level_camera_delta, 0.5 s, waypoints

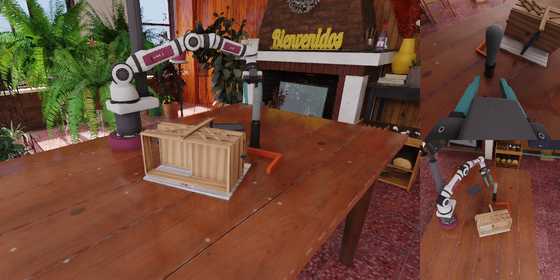R 179 228 1030, -1 76 -65, -100 0 2, 46. Camera 395, 0 36 93, 100 1 0

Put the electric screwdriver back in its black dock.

done
